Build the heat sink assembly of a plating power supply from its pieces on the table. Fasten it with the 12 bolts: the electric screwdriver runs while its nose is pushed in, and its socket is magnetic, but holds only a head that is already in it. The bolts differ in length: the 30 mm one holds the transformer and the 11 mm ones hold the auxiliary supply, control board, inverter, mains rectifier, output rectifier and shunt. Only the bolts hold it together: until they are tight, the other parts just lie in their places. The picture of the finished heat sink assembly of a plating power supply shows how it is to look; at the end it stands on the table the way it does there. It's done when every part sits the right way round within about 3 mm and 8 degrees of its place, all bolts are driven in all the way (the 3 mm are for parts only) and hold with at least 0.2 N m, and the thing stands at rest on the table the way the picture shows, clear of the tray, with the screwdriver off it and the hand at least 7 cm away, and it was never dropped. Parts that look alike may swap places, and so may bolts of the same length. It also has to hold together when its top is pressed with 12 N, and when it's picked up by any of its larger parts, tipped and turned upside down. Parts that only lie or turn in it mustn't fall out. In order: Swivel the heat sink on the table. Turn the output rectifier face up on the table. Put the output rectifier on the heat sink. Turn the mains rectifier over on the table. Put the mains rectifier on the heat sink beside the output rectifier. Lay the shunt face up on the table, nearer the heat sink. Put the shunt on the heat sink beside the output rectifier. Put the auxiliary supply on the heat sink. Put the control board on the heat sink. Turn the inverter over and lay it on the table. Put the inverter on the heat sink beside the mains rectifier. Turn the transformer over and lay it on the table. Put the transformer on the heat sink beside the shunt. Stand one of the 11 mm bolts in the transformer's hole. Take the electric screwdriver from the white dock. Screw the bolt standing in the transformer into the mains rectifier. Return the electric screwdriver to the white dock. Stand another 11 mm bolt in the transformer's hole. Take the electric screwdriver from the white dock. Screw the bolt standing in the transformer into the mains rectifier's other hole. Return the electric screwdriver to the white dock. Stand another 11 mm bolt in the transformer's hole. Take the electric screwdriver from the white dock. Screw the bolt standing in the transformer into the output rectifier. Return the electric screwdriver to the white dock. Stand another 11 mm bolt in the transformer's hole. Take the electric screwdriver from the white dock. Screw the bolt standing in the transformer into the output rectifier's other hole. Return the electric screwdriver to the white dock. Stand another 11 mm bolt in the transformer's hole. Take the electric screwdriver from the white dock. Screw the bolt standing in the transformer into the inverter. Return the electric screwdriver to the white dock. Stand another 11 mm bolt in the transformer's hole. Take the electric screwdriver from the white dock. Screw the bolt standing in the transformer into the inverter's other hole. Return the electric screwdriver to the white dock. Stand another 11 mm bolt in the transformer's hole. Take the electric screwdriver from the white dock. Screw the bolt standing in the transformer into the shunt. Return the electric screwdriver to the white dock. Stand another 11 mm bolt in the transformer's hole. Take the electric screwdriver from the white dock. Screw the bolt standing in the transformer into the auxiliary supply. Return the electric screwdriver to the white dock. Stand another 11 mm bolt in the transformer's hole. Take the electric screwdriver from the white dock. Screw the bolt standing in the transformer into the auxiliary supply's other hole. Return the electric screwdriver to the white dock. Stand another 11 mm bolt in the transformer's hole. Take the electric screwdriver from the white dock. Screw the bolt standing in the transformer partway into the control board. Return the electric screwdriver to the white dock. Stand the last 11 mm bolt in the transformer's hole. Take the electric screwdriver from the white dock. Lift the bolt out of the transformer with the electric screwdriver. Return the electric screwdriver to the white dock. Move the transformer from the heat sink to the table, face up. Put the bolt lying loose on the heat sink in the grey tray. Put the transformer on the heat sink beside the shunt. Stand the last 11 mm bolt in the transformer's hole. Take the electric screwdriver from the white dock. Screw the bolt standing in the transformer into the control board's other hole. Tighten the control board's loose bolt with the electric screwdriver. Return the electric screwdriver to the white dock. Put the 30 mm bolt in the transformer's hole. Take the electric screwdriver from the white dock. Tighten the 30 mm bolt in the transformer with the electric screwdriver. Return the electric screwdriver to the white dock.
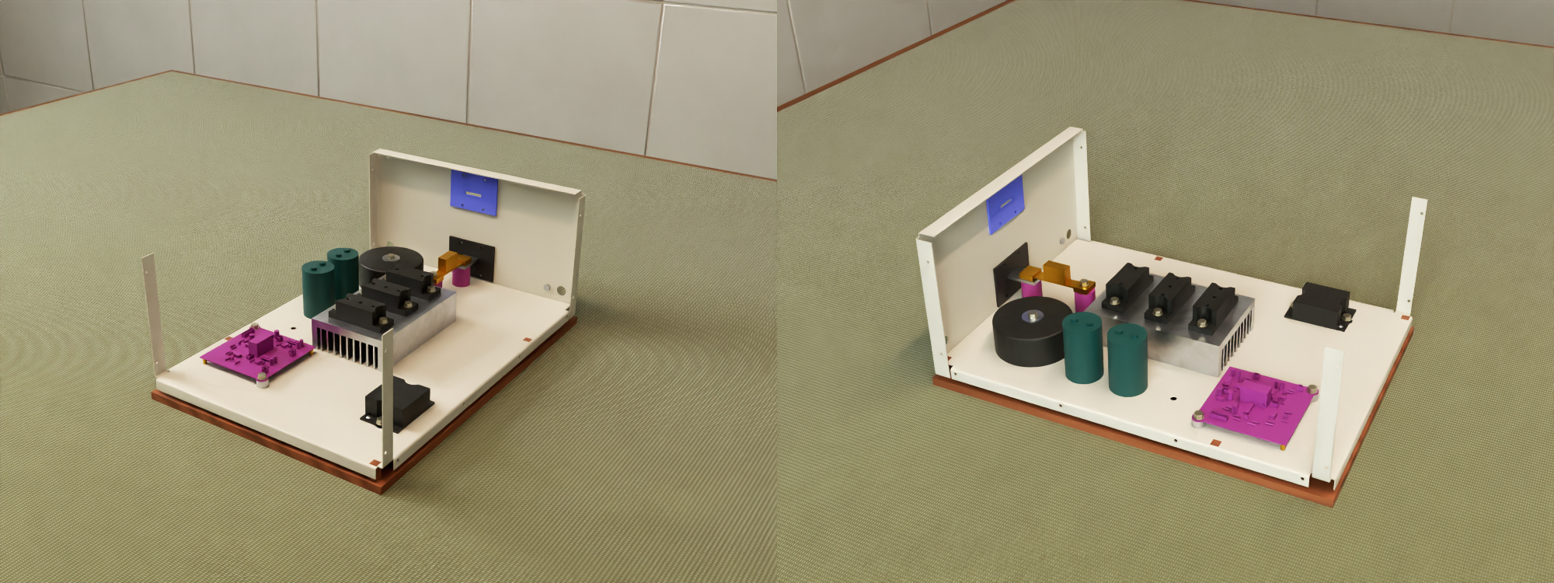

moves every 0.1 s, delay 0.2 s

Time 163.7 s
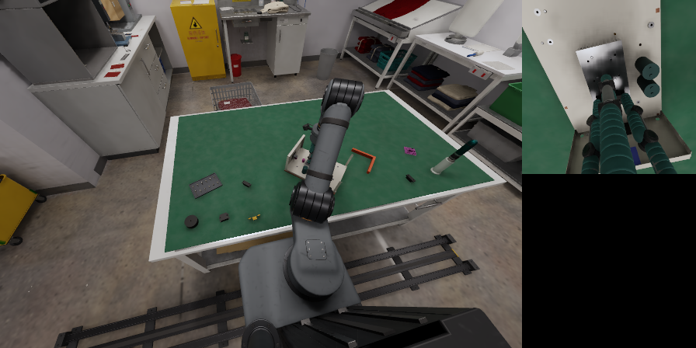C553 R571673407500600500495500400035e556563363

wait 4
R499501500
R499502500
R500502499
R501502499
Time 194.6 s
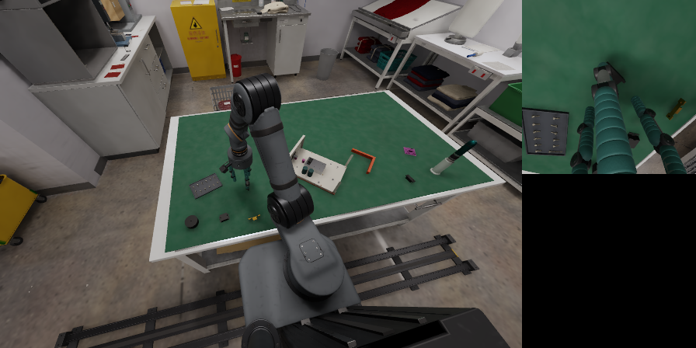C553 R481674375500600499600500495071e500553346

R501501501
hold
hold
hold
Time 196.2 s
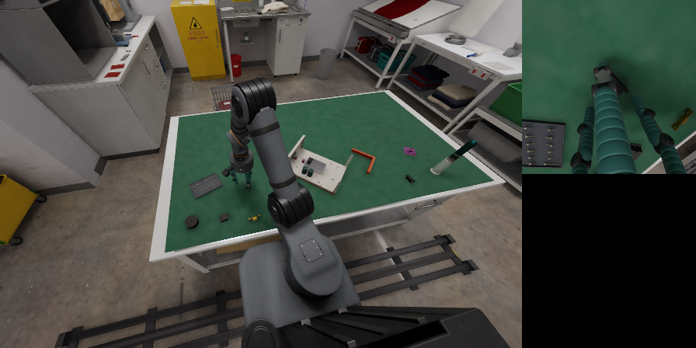C553 R482682375500600499600500496072e497557350

hold
R500501500500500500500
hold
hold
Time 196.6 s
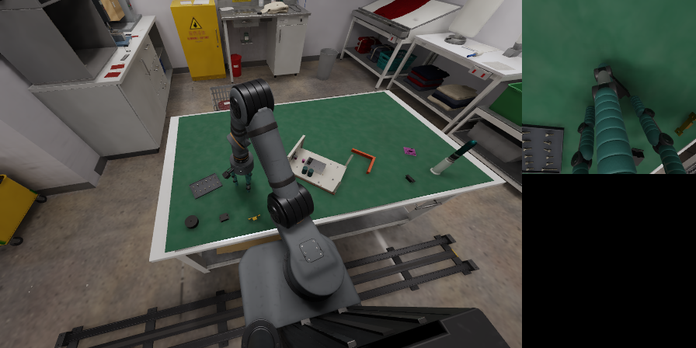C553 R482684375500600500600500496065e496558351

hold
hold
hold
hold
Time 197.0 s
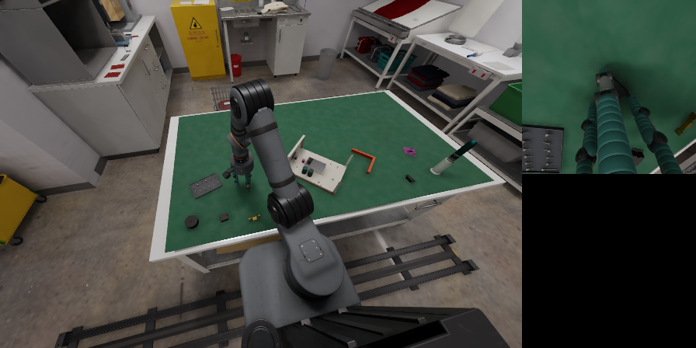C553 R482684375500600500600500496056e496559352

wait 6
R500497500
R500493500
R502488500500500501500
R504487500500500504500
R505491499500500510500
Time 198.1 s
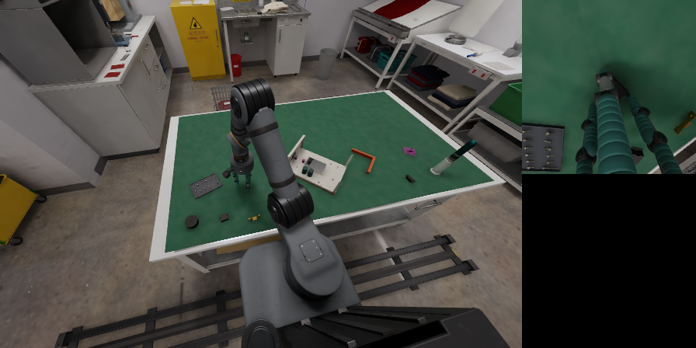C553 R482683375500600500600500496056e497557351

R505495499500500515500
R505497500500500517500
R504499501500500517500
R503500501500500516500
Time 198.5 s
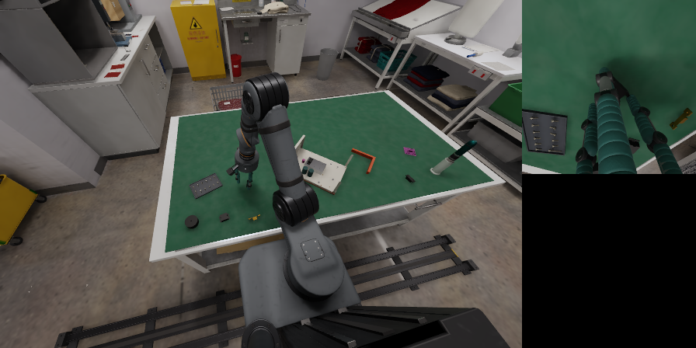C553 R483679375490600500599510496056e507554350

R502500501500500516500
R502499501500500516500
R502499500501499521500
R501500500501500528500
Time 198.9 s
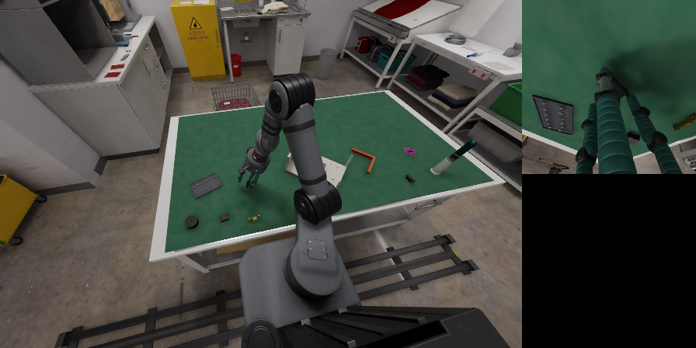C553 R484679375468595501594532496056e522556353

R502499502501500534500
R503498503502500537500
R503499502502501537500
R504502501501501532500
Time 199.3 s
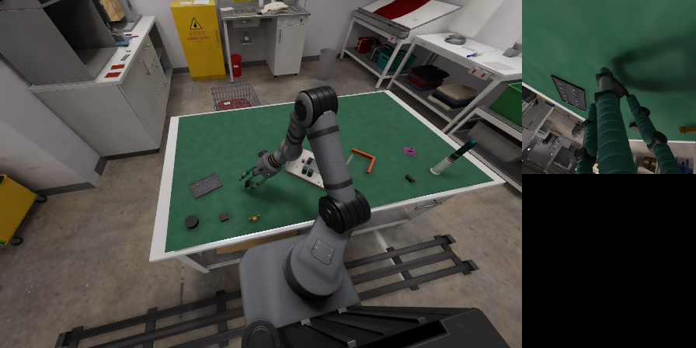C553 R485679375433574502574567497056e540567358

R504505500501500524500
R503507500500500514500
R502508500500501507500
R501507500
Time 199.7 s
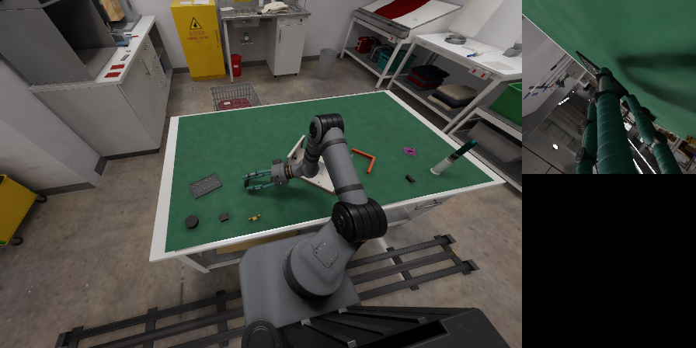C553 R486679376407537504536593499056e556594367

R500505499
hold
hold
hold
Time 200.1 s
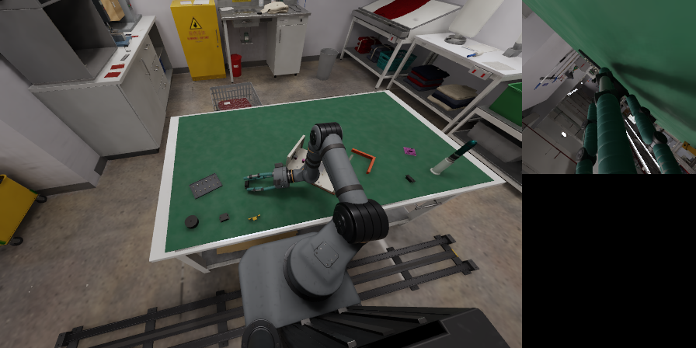C553 R487682376405530505530595499056e558601369

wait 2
R500501500
hold
R500502500
R500502500
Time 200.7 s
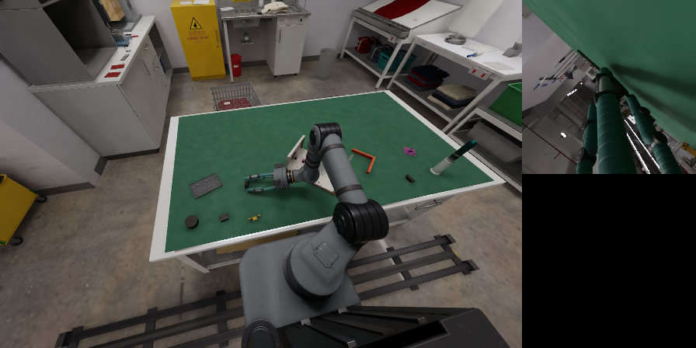C553 R487682376405531505531595499056e557601369

R500502500
R500502500
R500503500
hold
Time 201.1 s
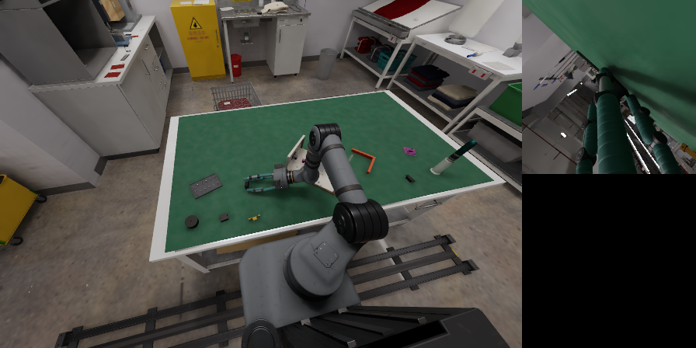C553 R487683376405531505531595499056e557602369

R500500500
hold
hold
hold
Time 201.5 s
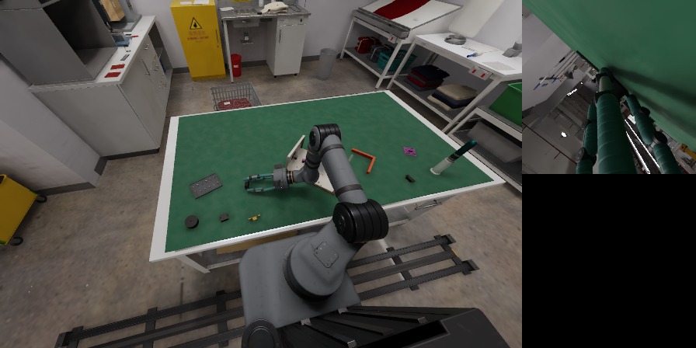C553 R487683376405531505531595499056e557602369

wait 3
R500500500500500500515
R500500500500500500510
hold
hold
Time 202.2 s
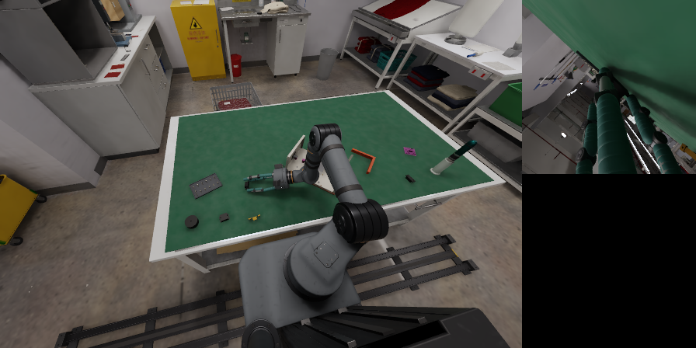C553 R487683376405531505531595499058e557602369

hold
hold
R500500500
R500499500
R500497501
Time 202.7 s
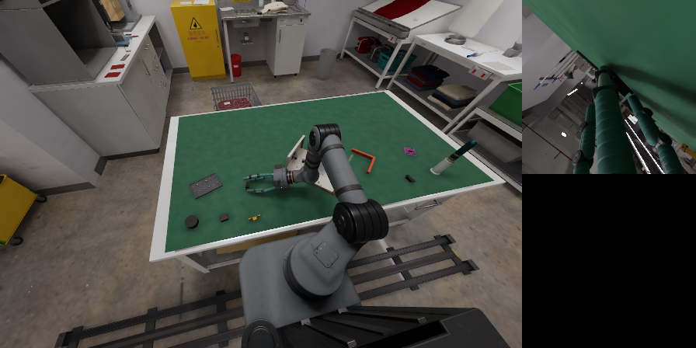C553 R487683376405530505530595499065e557602369

R500494500
R500491500
R500488500500499499500
R499487500500499495505
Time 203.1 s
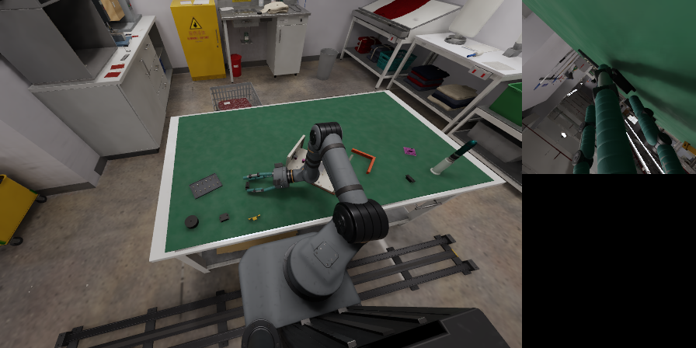C553 R487681376405531505531595499066e557600369

R497489500499500490500
R495492500499500484500
R494496500499500477500
R494499499499500473500
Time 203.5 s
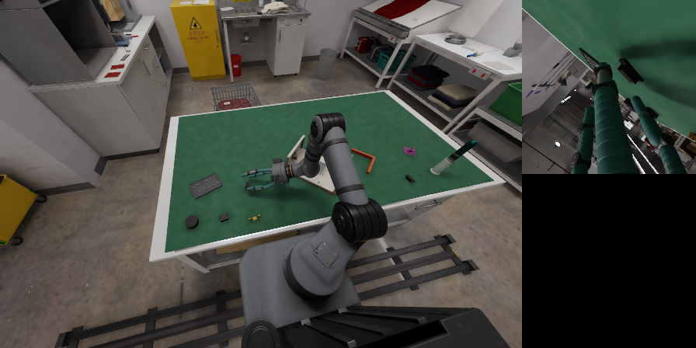C553 R486676376409541504541591498070e555590367

R494499499499499471500
R494499500498499470500
R494500500498500470500
R495500501500501473500
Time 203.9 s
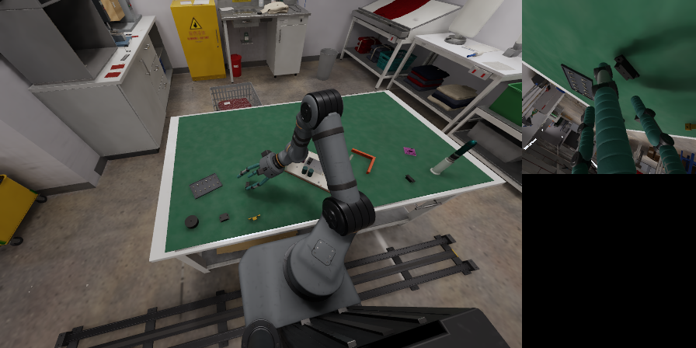C553 R483675375432573502573568497071e542567358

R496499502501501478500
R497499502500500482500
R496500501499500483500
R496500500499500483500
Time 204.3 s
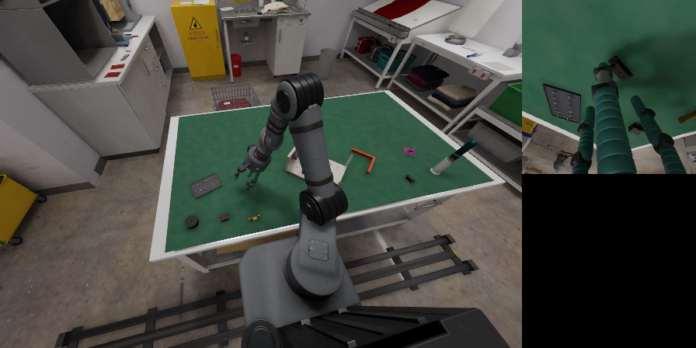C553 R482675375462593501593538496071e524555351

R497500499500500482500
R498500500500500482500
R499500501500500485500
R501500501500500488500
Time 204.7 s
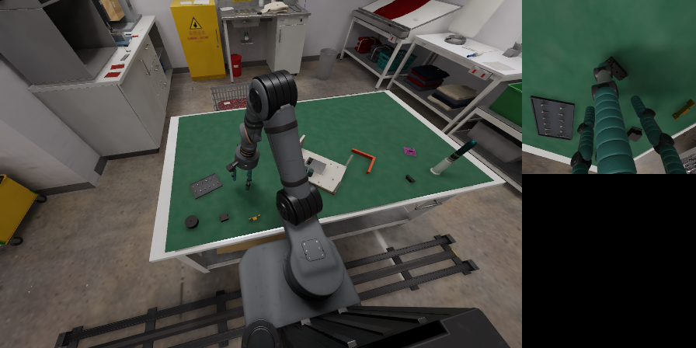C553 R480674375486599500599514496071e509552347

R502500501500500493500
R501500500
hold
hold
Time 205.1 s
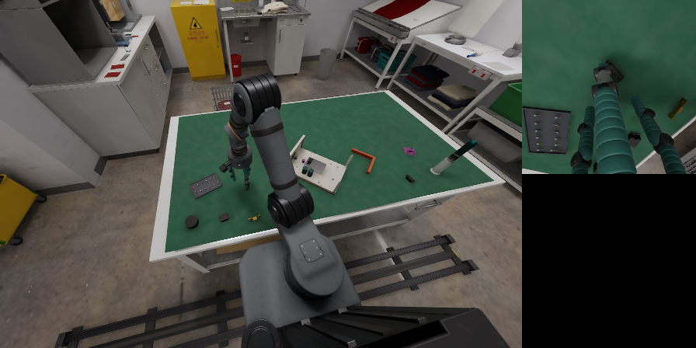C553 R480674375499600499600501495071e500553346

hold
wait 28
R500500500500500500481
R500500500500502500500
R501500500500505500500
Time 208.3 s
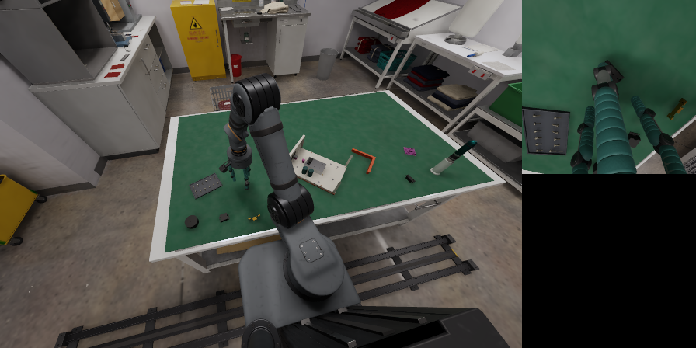C553 R480674375500600499600500496071e499553346

R503501501500511500500
R505501501500518500500
R507502501500525500500
R508502501500530500500
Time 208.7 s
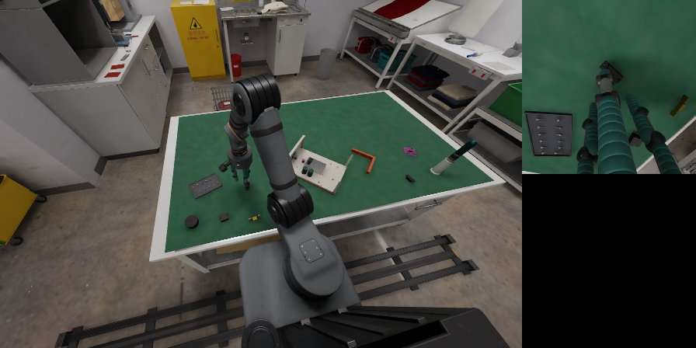C553 R481674375500600499599500487052e499553346

R509502501500533499500
R509501501500535499500
R508501501500533500500
R508502501500530500500
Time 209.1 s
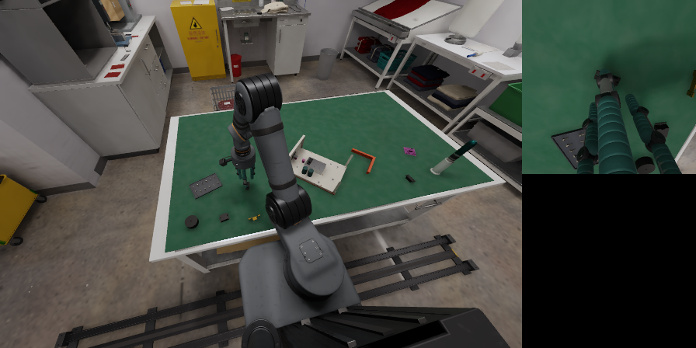C553 R484675376500600499587500451052e500553346

R506502500500523500500
R504501500500515500500
R502500501500508500500
hold
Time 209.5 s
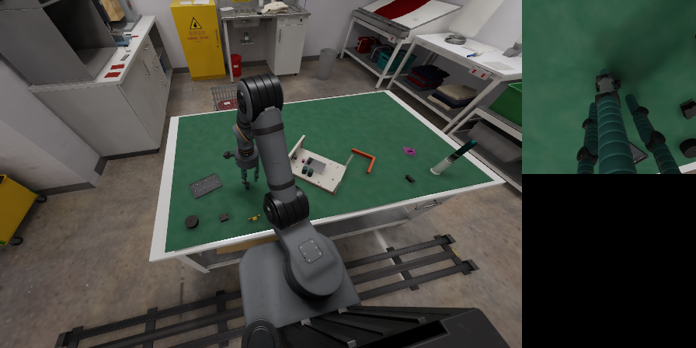C553 R487676376500600499555499417052e501553347

R500500500
hold
hold
hold
hold
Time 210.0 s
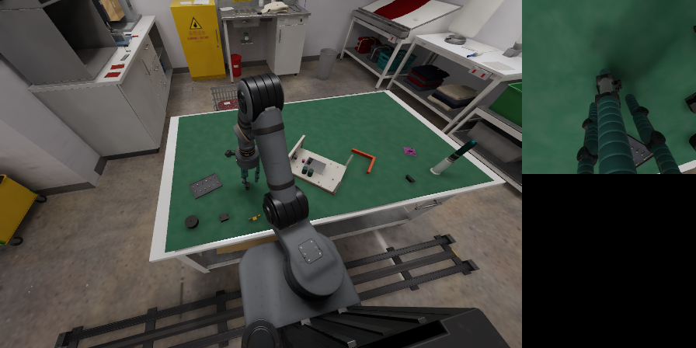C553 R488676376499600499546499411052e502553347

hold
R500503500
R500507500
R501512499
R501516499501500499500
R500515499
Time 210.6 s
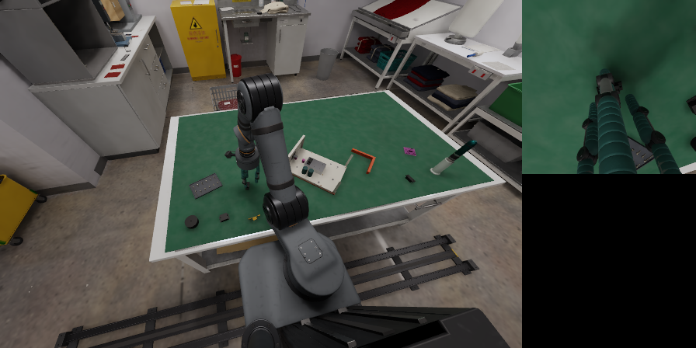C553 R488678376499600499546499411052e501554348

R500512500
R500508500
R500505500500500500476
hold
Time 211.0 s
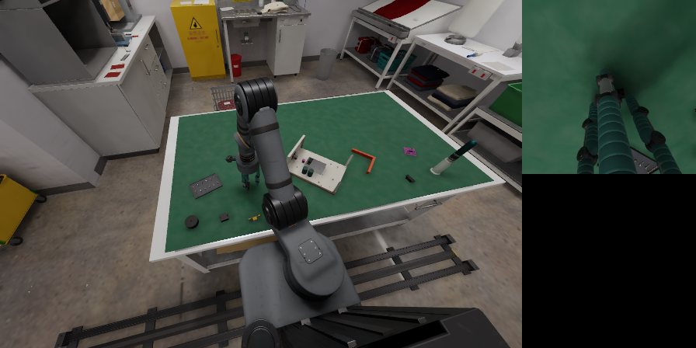C553 R488684376500600500546499411052e499557352

R500501500
hold
hold
hold
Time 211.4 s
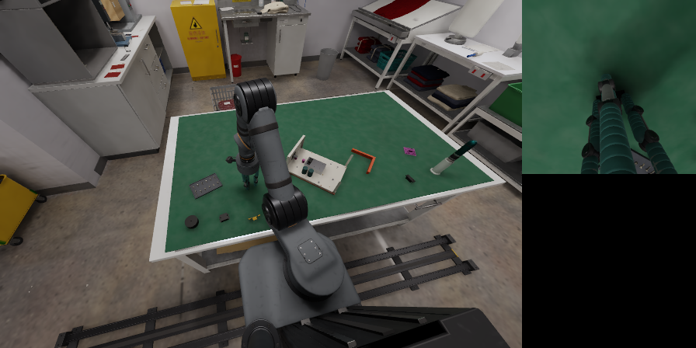C553 R488685376501600500546499411036e498558352

hold
R500501500500500500504
hold
hold
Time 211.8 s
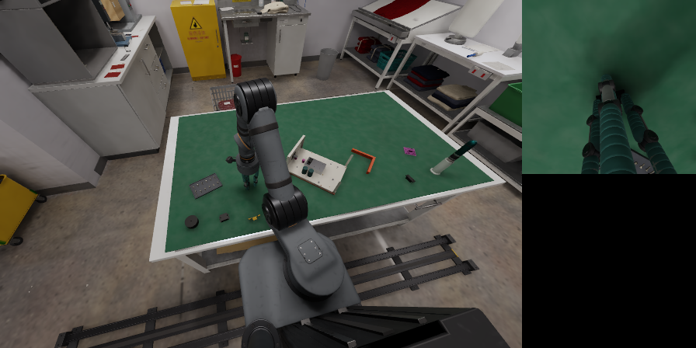C553 R488685376500600500546499411035e498558352

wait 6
R500499500
R500496500
R502490501500501500500
R507483502
R515476504500502500500
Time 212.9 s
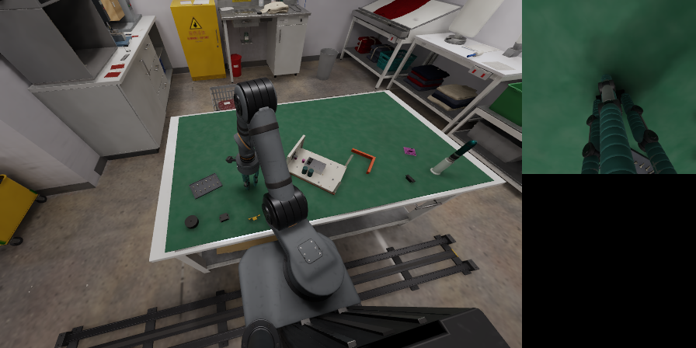C553 R488685376500600500546499411035e499558352

R522471506500504500500
R528468508500505500500
R533467510499505500500
R535466511499506500500
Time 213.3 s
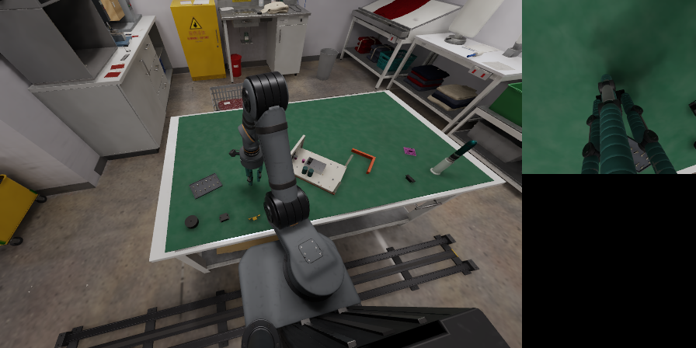C553 R494674378500600500543500410035e506551346

R535466511499506499500
R535468510500506499500
R536471510500506499500
R539477511499506499500
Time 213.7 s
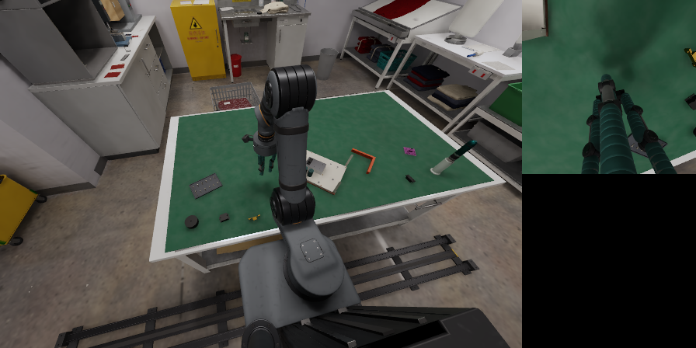C553 R508659382500600500535500406035e518545339

R542485513499507500500
R544493514500508500500
R547497514500508499500
R548500515500507499500
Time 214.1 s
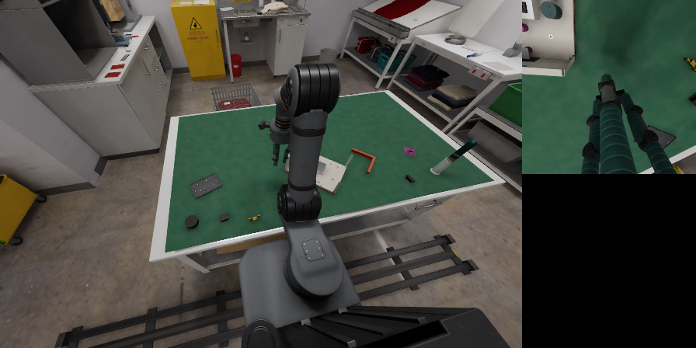C553 R525649387500600500526500403035e528544337

R546504515501507500500
R545509514501508500500
R544514512501508499500
R543519512501507499500
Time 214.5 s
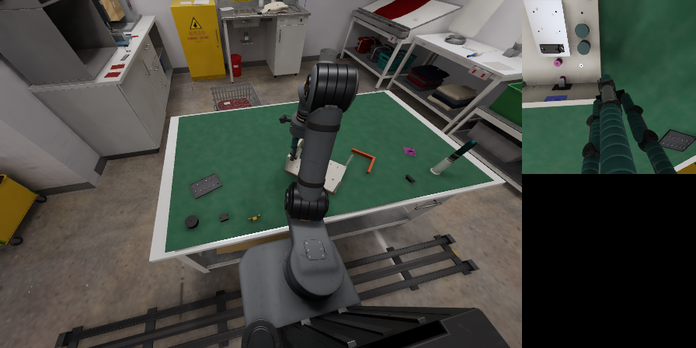C553 R545649393500600500515500401035e539546343

R542523513501506499500
R540525512501506499500
R536525510501506500500
R528524509501505500500
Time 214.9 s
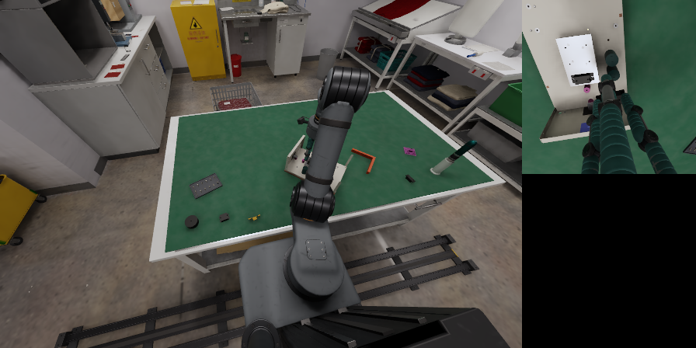C553 R564657399500600500504500400035e550551351

R519521506501503499500
R511517504501502499500
R504511502
R501506500
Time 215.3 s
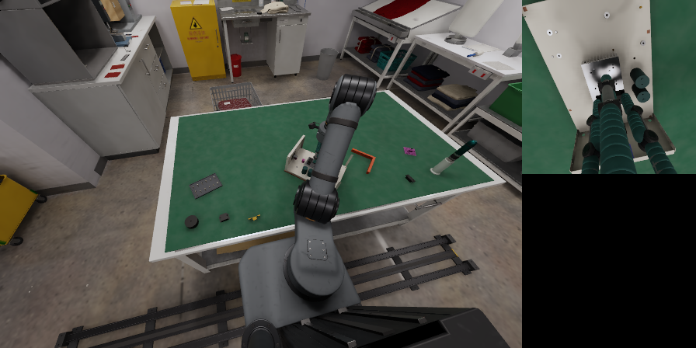C553 R577668402500600500497500400035e559559358

hold
R499500500
hold
hold
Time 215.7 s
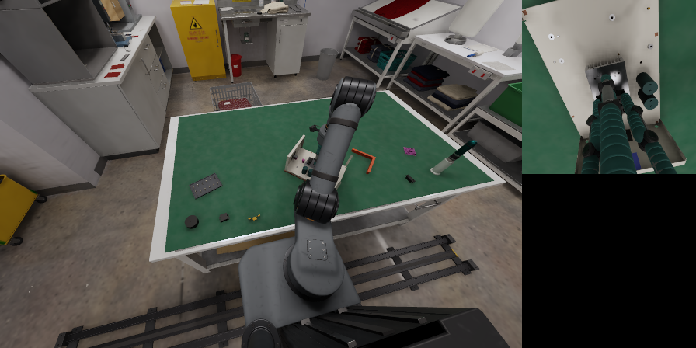C553 R578671403500600501496501400035e560560360

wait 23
R500501500
R500503500
R500504500
R500505500
R500505499
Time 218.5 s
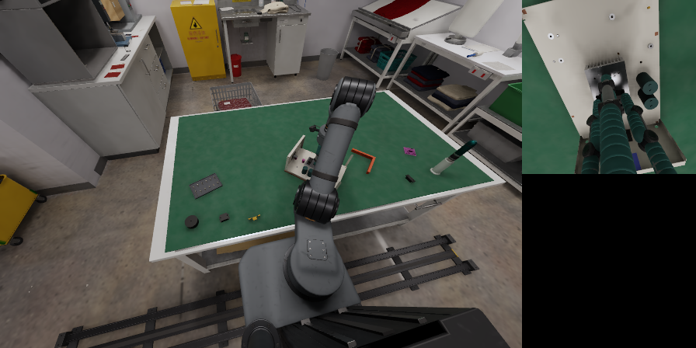C553 R578671403500600500496500400035e560561360

R500504499
R499502500
hold
hold
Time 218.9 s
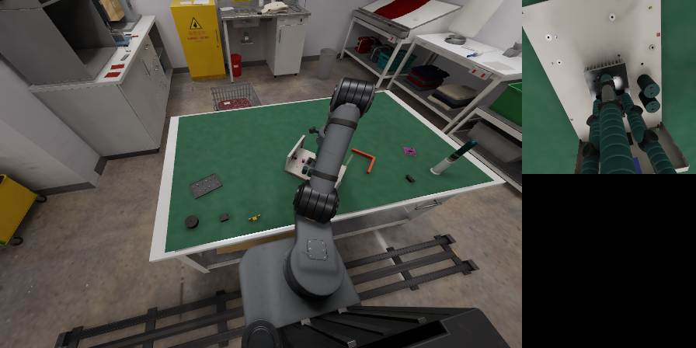C553 R578673403500600500496500400035e561561361

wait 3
R500501500
hold
R500502500
R500502499
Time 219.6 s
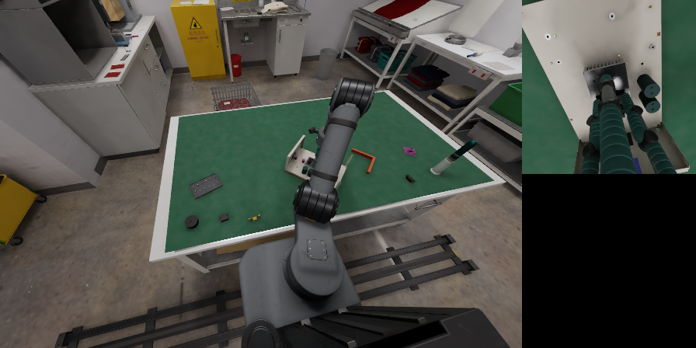C553 R578674403500600500496500400035e561562361

R501502499
hold
R501502500
R501502501
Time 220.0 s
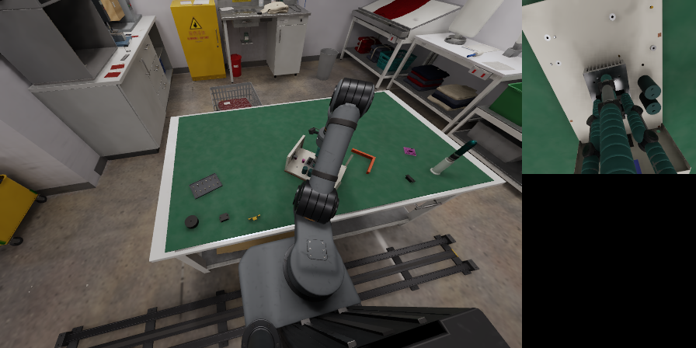C553 R578674403501600501496501400035e561562361

hold
R500501501
R499501501
R499502500
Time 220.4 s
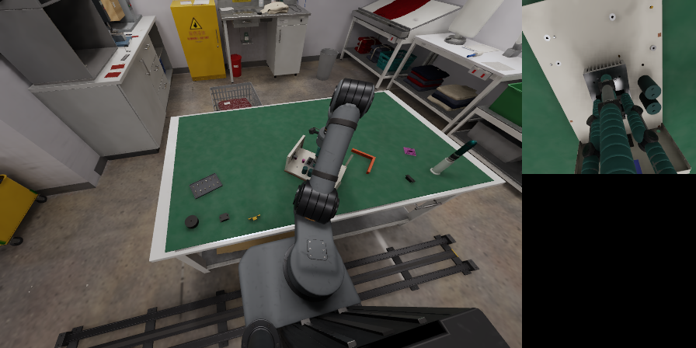C553 R578674403500600500496500400035e561562361

hold
R500502500
R501502500
hold
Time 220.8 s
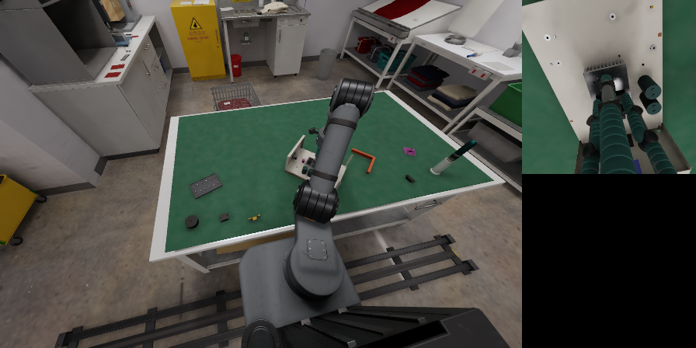C553 R578674403500600500496500400035e561562361

hold
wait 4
R500501500500500499519
hold
R500501500
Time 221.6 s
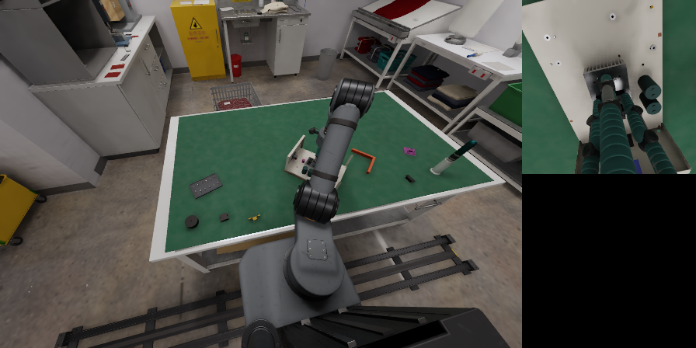C553 R578674403500600500496500400035e561562361

hold
hold
hold
hold
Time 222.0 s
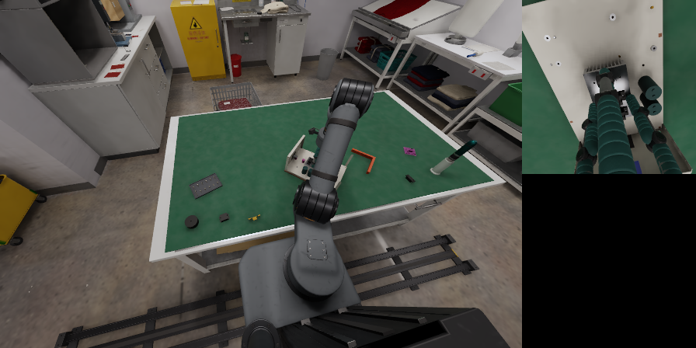C553 R578675403501600500496500400054e561562361

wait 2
R500497500
R500494500
R501489500
R501485500
R500485500
